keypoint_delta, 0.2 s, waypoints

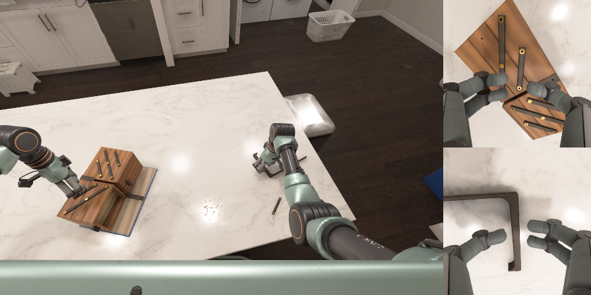R 193 765 407, -7 100 -5, -86 -9 -50, 25, tips 0 -22 129, 12 21 131, -12 20 131. L -473 606 251, 8 99 -9, -65 12 75, 23, tips 0 21 130, 12 -19 130, -12 -19 131. Base. Head 0 56. Camera 785, 0 83 56, 100 0 0

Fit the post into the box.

R500506500503500502496500498t500500500i500501500m500501500 L500500500t500500500i500500500m500500500 B500500500 E500500
